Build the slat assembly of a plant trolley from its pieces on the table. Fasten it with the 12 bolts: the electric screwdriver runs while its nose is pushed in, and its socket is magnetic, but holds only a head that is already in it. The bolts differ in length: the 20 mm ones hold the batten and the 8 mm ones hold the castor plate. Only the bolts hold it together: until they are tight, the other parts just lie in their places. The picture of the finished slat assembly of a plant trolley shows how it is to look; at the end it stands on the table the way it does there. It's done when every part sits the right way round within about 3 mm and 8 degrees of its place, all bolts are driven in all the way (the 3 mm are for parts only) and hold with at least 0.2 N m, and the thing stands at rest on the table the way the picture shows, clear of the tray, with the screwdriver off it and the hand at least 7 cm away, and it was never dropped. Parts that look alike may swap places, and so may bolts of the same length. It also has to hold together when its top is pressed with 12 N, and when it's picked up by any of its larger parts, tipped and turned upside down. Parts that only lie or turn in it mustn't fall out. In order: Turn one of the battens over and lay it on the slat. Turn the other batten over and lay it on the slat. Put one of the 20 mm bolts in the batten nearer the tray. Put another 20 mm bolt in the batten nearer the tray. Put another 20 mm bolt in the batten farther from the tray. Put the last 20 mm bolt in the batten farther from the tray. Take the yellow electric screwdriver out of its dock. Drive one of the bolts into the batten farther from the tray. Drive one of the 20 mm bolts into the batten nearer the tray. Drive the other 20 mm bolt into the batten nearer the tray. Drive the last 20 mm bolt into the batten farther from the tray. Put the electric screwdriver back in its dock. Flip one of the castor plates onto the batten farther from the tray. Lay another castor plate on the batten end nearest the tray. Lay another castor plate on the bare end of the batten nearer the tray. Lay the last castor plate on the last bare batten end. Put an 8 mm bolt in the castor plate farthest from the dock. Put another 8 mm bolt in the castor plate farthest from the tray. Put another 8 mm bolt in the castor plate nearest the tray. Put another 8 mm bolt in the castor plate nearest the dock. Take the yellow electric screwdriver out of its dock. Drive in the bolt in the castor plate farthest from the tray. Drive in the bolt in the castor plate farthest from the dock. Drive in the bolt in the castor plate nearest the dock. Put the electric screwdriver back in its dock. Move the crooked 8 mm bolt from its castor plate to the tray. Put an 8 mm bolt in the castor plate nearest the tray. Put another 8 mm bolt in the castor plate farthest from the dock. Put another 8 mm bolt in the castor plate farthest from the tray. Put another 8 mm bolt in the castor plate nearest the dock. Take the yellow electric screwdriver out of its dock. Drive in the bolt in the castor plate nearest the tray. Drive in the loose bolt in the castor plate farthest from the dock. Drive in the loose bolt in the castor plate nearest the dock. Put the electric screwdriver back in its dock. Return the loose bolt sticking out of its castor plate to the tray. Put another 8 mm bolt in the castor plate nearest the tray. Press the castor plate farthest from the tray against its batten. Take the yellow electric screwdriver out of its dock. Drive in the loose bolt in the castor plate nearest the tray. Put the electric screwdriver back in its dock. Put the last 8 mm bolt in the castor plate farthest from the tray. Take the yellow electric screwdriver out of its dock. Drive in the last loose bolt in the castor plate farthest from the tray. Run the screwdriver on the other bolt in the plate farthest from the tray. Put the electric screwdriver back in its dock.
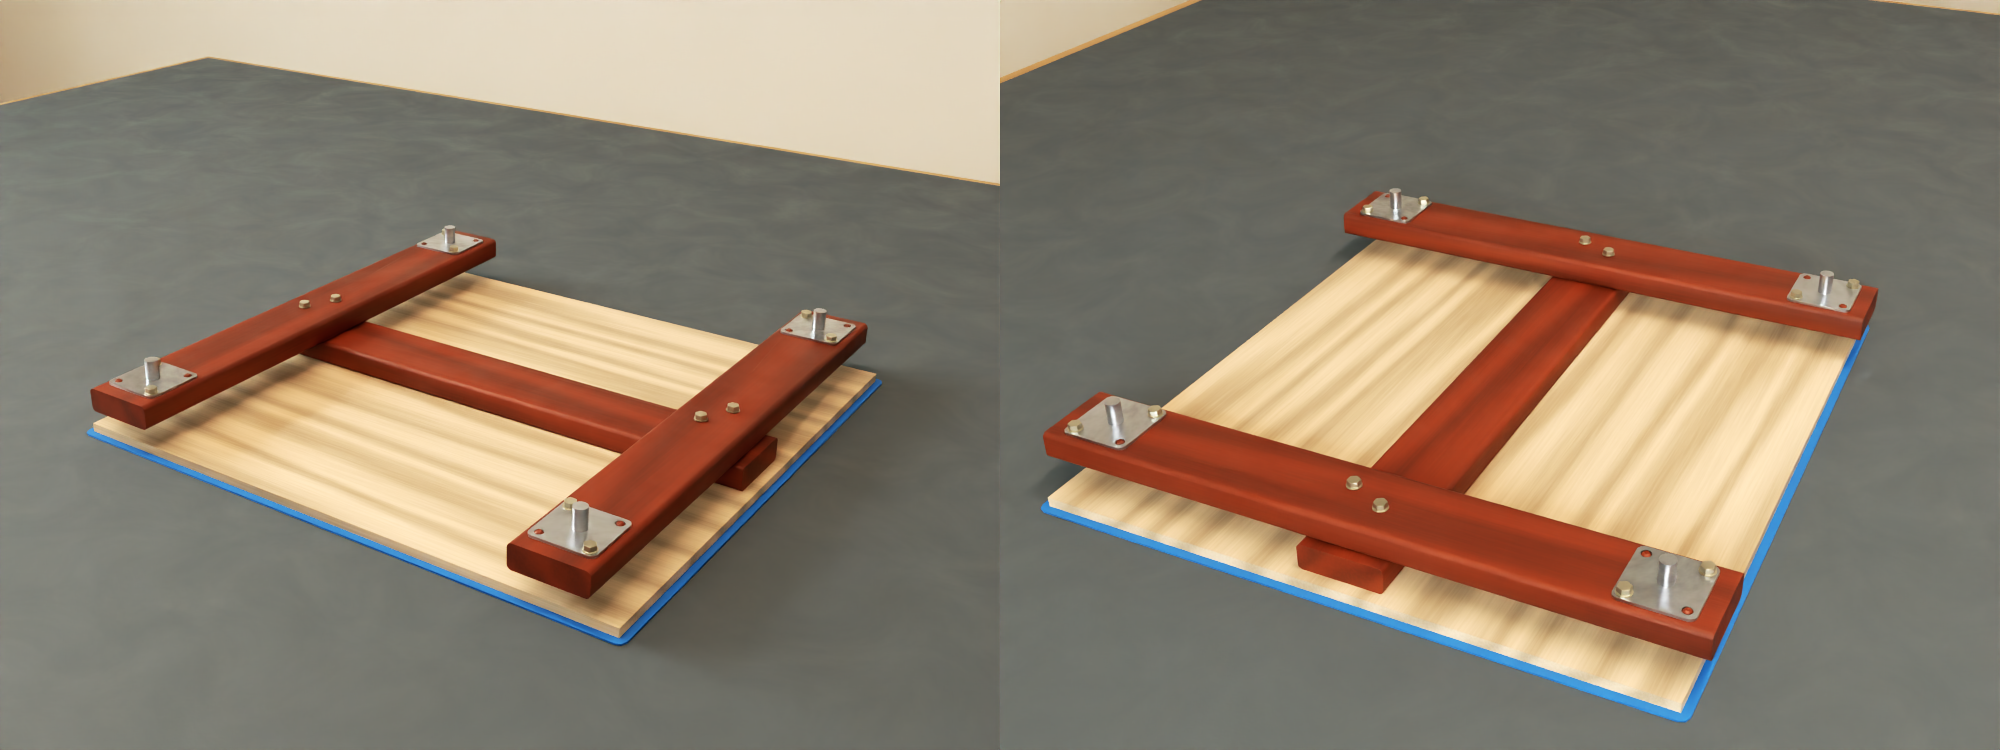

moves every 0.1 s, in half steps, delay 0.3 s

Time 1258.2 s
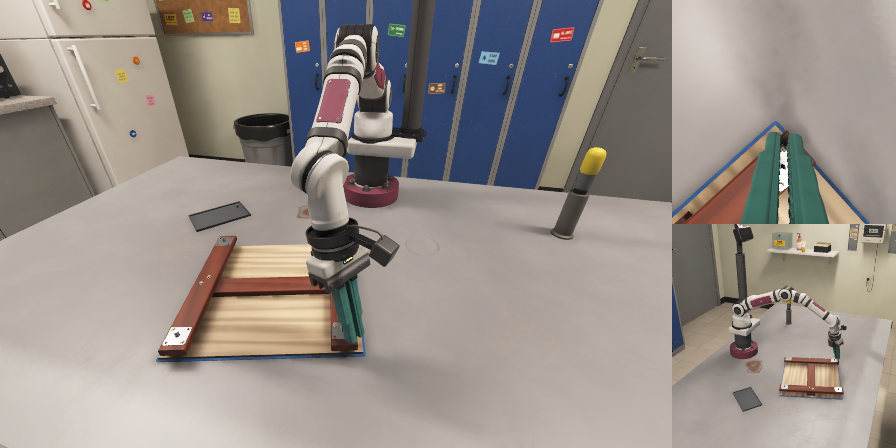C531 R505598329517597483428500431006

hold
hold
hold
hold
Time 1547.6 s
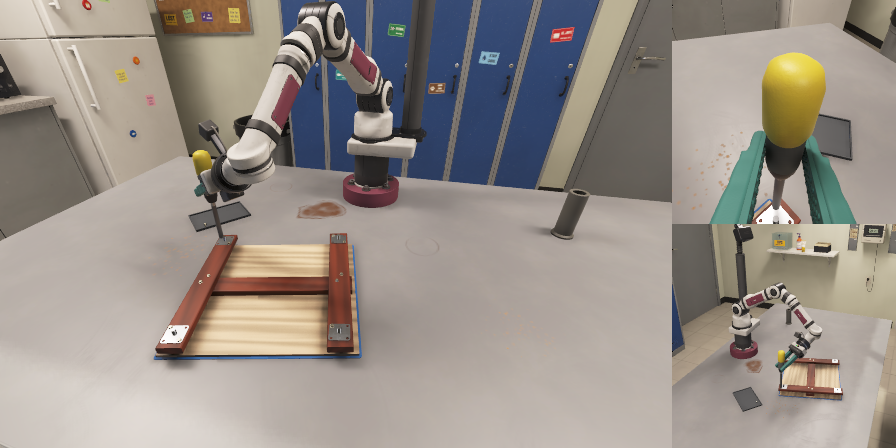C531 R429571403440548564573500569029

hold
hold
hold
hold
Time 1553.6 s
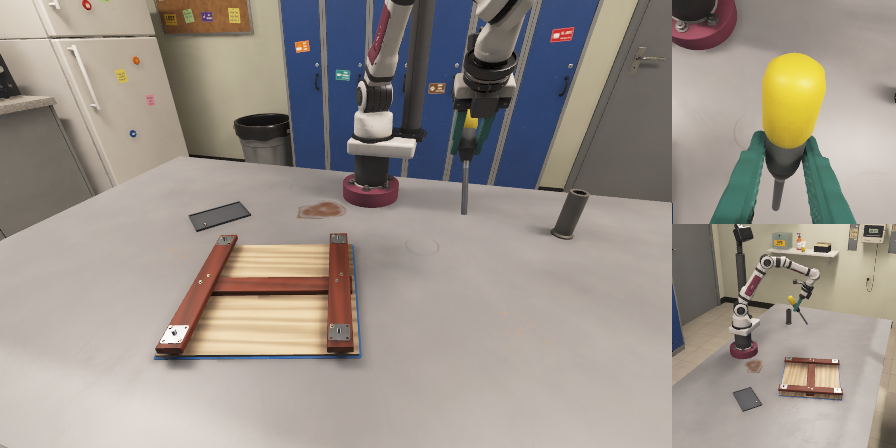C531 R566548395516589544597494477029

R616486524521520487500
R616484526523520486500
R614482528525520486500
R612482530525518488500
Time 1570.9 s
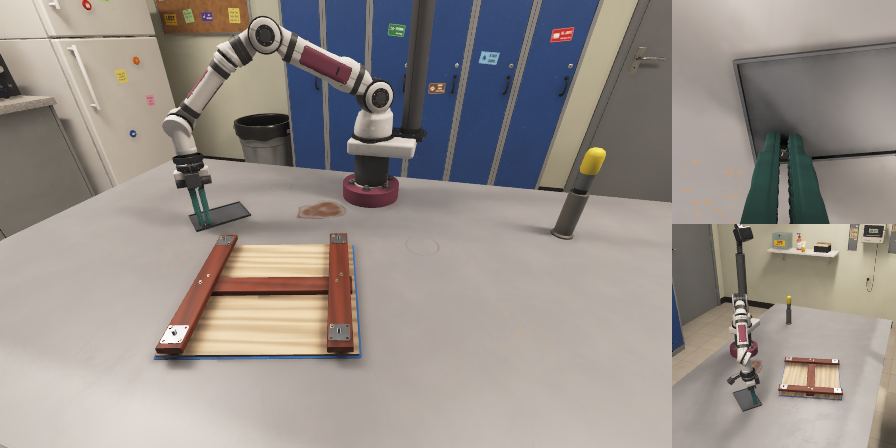C531 R410607429506599486593500537006

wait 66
R500498500
R498494500
R502484498502500502500
R509476491502498504500
R519466481504494506500
R528460470507490508500
R543458459509486511500
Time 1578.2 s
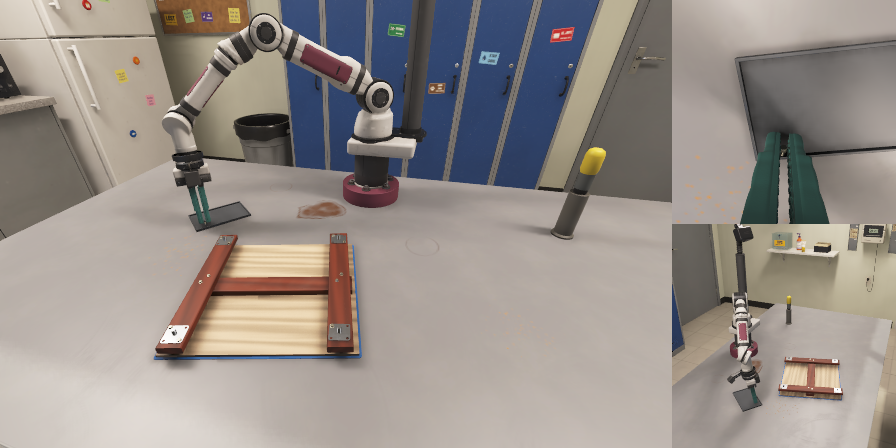C531 R411605428504599487593501537006

R556460446511482515500
R566464439513478519500
R568470435513476521500
R570474435513476519500
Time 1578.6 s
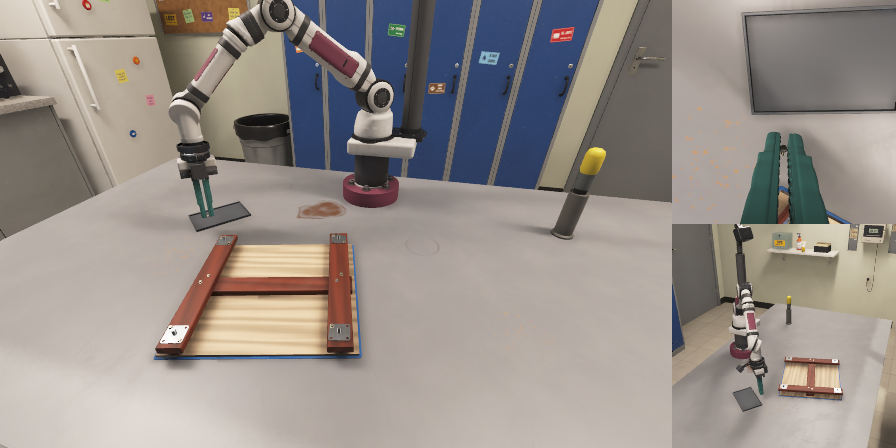C531 R418596421497600492589506545006

R572478437513476519500
R572482437511474521500
R571484431511474521500
R571486429511476521500
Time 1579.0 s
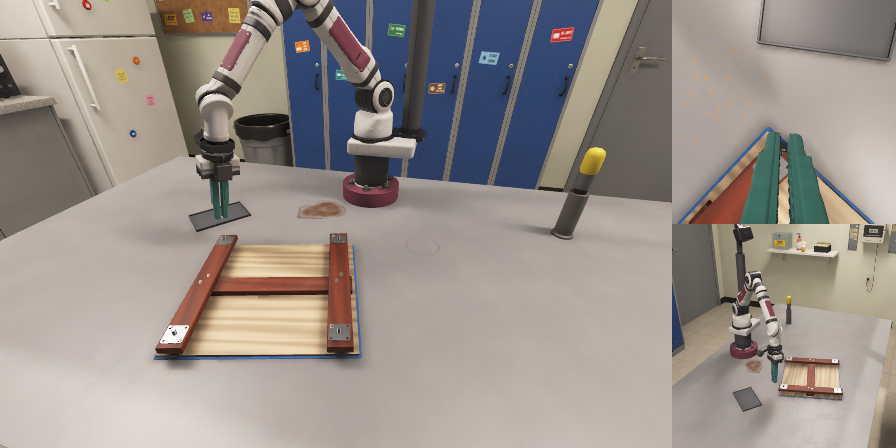C531 R434590406480598502576515563006

R573486431513476521500
R573488431513474521500
R571490429512474523500
R571490427512474523500
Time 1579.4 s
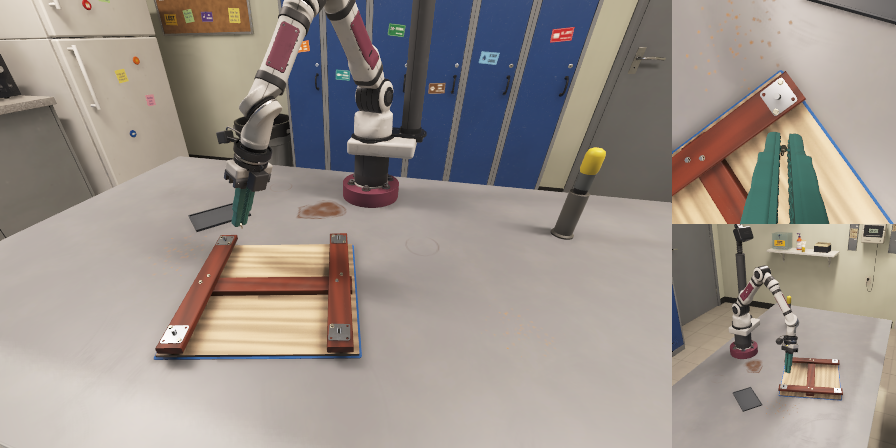C531 R450586391463593506560520577006

R573490427512476523500
R575492427512474523500
R575494425512474523500
R575498423514474523500
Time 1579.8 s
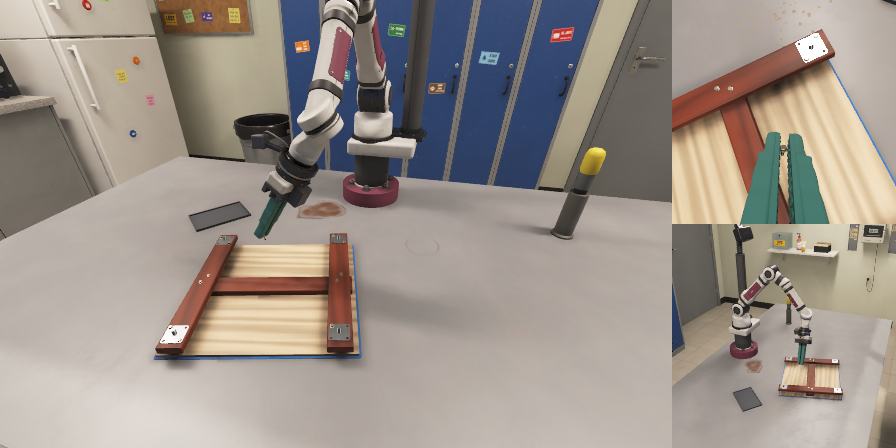C531 R465584375446584506541520589006

R577504423514476523500
R577508423512474523500
R575510425512474523500
R573512427512474523500
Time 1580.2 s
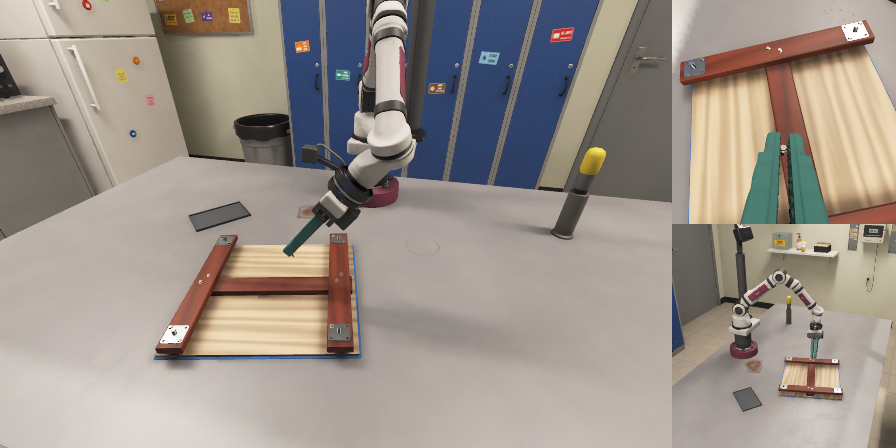C531 R479583361433574503523517596006

R569514427510476523500
R566514433509478521500
R558516444509480517500
R549520455507482516500
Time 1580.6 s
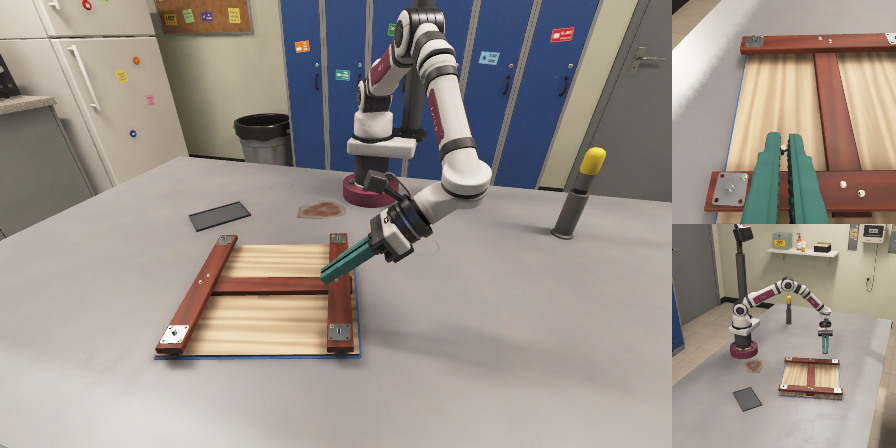C531 R495585345421561496503510599006

R540526463505486512500
R528528474505490508500
R515528483
R507524489502496502500
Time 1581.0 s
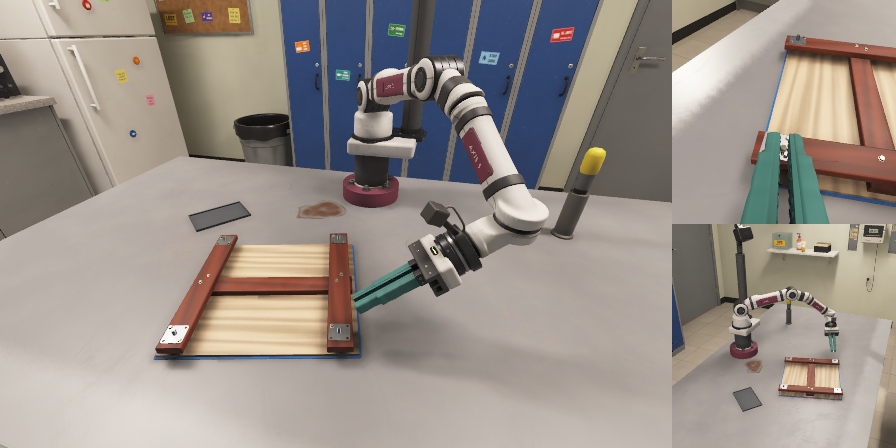C531 R508589333414551489489502599006

R502516496
R500510498
R498504498
R498502498
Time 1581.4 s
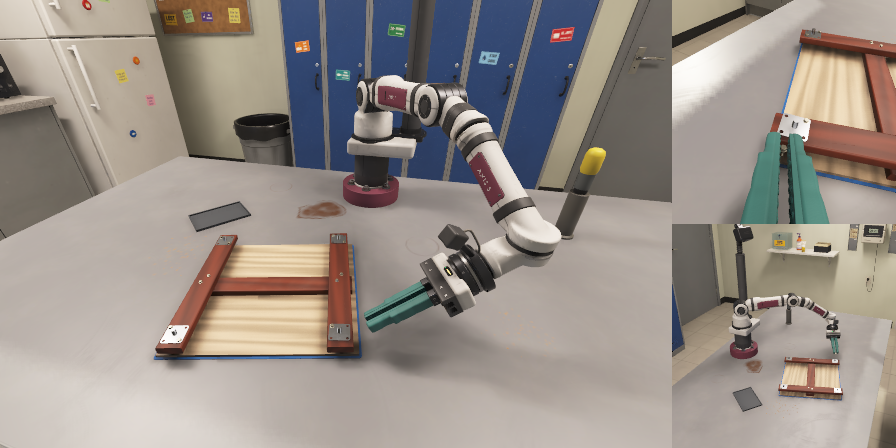C531 R510594331414549487486500599006

hold
hold
hold
hold
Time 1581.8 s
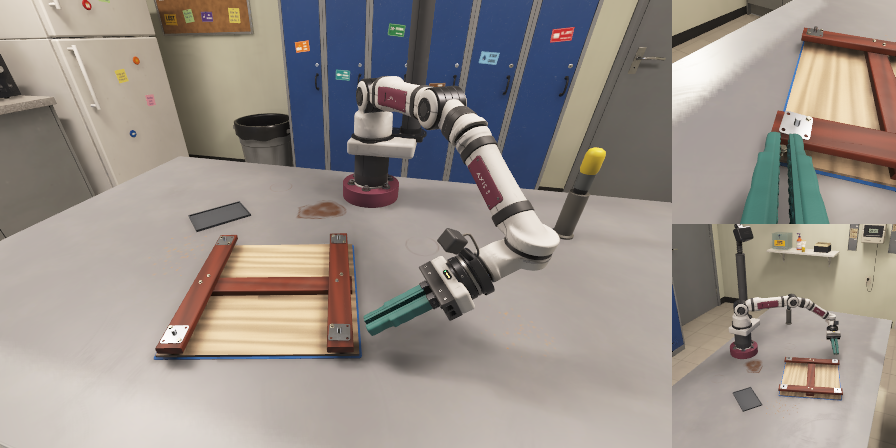C531 R510594331414549487485500599006

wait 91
R498500500
R494500498
R488500497
R480500495
R476502496
R474502496
R476502498
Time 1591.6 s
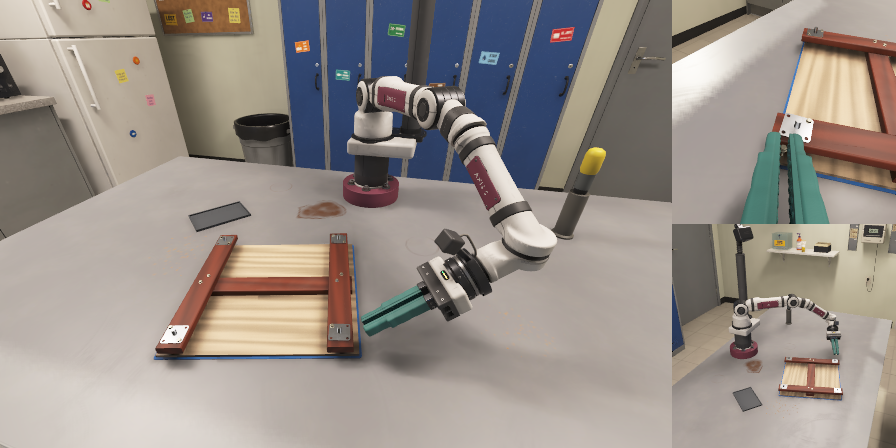C531 R508594330414549487486500599006

R482502497
R488504497
R494504498
R498504500
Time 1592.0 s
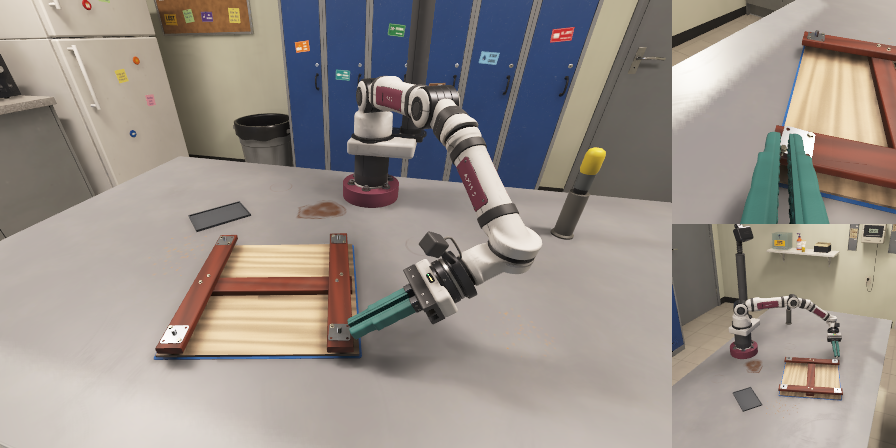C531 R503595330414549487485500599006

hold
R498502500
R498504500
hold
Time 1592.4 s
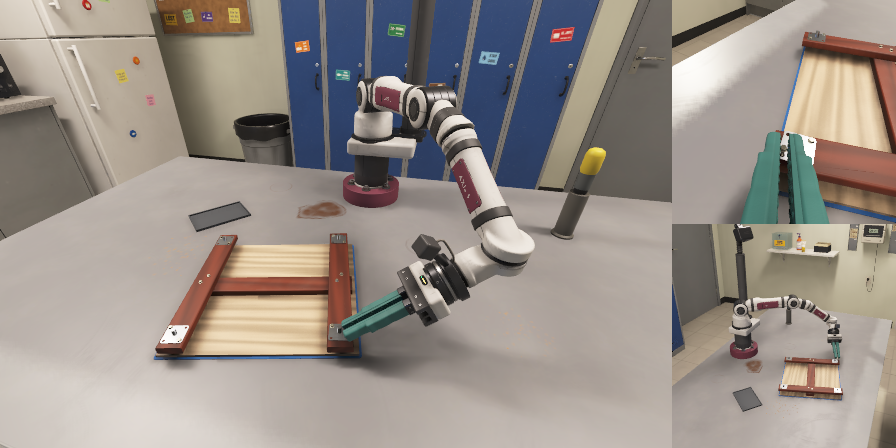C531 R501596329414549487485500599006

R500504500
hold
hold
hold
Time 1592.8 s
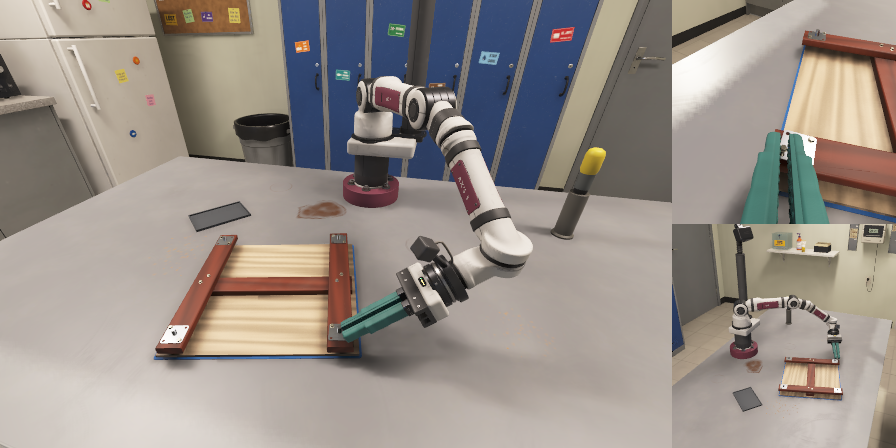C531 R501596329414549487485500599006

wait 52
R502500500
hold
R500502502
hold
R500502500
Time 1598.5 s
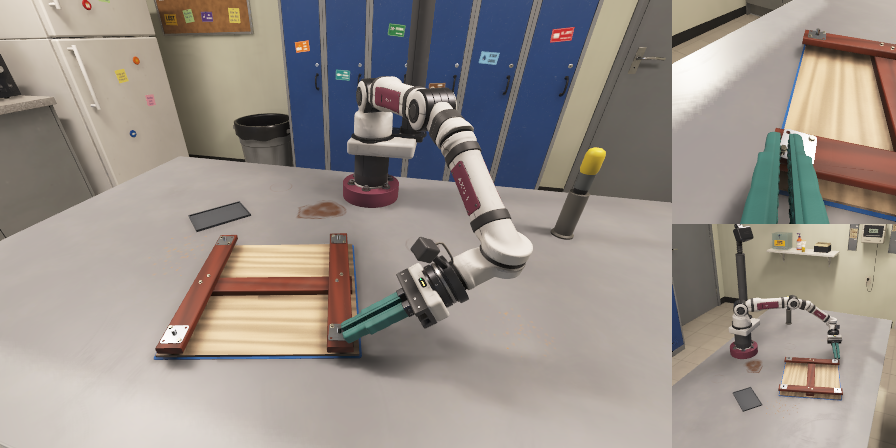C531 R501597329414549487485500599006

R502502500
hold
hold
hold
